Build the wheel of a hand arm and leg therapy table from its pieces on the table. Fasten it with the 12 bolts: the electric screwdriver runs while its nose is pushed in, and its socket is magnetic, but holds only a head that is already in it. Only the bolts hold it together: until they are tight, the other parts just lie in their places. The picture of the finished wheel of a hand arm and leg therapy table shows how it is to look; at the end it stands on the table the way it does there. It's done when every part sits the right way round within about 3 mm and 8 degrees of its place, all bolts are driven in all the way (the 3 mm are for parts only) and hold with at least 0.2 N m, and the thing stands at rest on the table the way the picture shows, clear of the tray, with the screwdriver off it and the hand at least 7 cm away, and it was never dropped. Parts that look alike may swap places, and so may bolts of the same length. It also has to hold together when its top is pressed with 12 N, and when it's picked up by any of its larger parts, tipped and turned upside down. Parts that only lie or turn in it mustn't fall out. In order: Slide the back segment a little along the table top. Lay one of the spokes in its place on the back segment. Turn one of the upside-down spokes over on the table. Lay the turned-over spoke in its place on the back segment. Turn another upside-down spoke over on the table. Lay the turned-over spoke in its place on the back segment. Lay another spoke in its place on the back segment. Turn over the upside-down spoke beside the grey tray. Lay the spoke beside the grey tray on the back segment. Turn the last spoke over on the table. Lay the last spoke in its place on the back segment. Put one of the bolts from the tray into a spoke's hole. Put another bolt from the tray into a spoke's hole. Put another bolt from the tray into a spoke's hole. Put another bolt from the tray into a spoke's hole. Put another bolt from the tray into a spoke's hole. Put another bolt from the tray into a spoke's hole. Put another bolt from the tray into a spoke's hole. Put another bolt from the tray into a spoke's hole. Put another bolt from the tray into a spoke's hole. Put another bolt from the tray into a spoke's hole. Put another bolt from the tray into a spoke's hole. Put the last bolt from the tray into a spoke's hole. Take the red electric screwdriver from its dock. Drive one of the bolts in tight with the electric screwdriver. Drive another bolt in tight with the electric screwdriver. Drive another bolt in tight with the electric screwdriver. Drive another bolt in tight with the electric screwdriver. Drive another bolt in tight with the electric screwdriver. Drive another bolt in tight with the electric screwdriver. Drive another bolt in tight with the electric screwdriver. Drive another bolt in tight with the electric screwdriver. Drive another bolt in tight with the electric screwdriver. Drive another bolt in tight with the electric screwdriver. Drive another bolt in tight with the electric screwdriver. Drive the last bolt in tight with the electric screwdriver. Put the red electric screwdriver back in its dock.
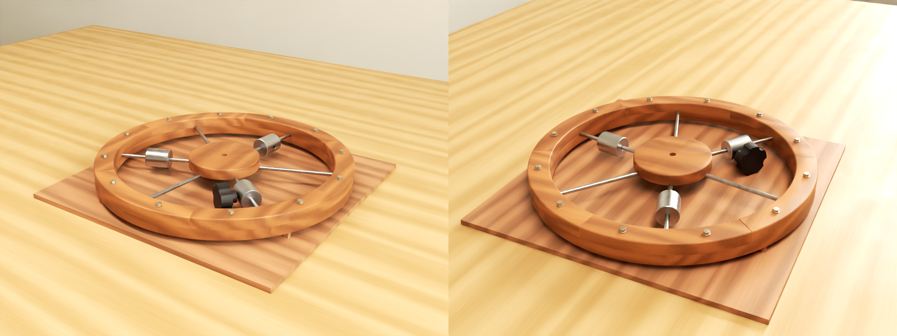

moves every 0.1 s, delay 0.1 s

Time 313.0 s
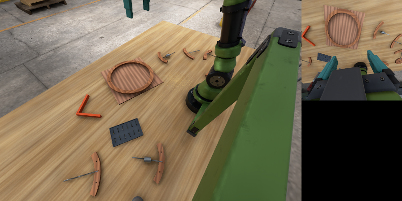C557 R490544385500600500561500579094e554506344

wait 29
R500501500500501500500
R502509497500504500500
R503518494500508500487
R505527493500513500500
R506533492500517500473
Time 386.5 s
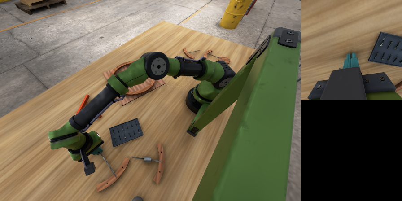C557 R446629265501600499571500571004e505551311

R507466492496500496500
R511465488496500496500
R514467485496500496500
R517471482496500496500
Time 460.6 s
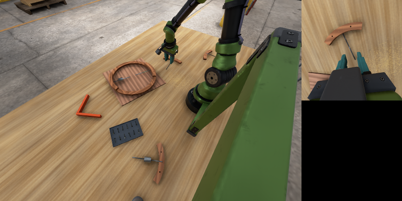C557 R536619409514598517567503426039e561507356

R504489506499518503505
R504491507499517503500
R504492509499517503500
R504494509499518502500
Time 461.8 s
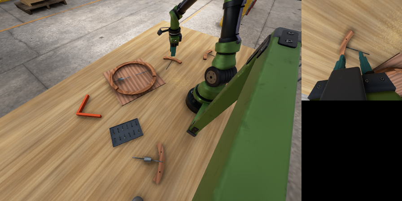C557 R542613421509600502495503400044e563510363

R505505512500518503500
R506507512500518503500
R507507512499517503500
R506507511499515502500
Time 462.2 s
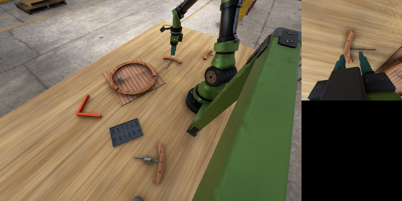C557 R544616426505600500469501405044e563513368

R504507509499513502500
R503505506500509501500
hold
hold
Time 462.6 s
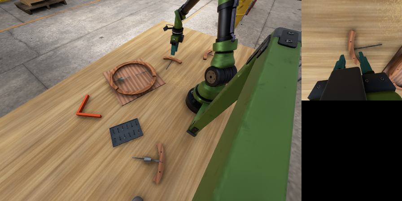C557 R546618429503600498453499412044e563514371

hold
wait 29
R500501500
R500507500
R499513500500500500503
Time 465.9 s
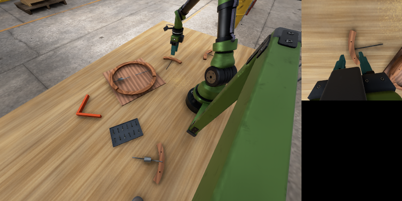C557 R546619429503600498453500412044e562515371

R499519500
R500523500500500500496
R500521500
R500516500500500500490
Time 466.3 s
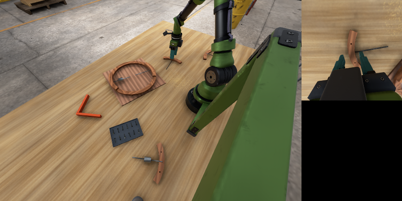C557 R546628429503600498453499412047e561518376

R500510500
R500506500
R500503500
R500502500
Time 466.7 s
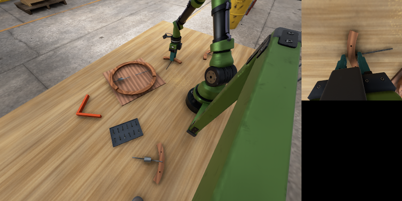C557 R546631429503600498453499412037e560519377

R500502500
hold
R500501500
R500500500500499500463
hold
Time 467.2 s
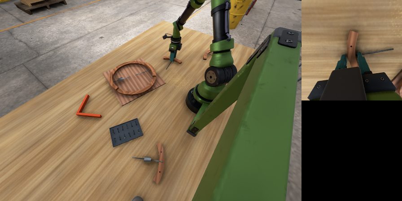C557 R546632430503600498453499412037e560520378

hold
hold
hold
hold
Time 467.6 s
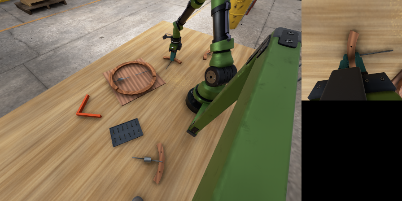C557 R546632429503600498454499411023e560520378

R500499500
R500492500e506496496
R501483500
R501474500
R500470500
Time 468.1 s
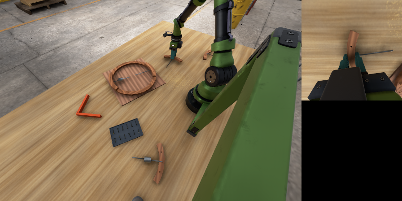C557 R546625429503600498454500411023e562517374

R499474500
R499482499
R499491499
hold
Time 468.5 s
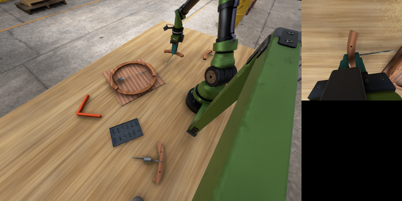C557 R546617429503600498454500411023e563514370

hold
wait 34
R499499500
R492497498500498500500
R482495496500495501500
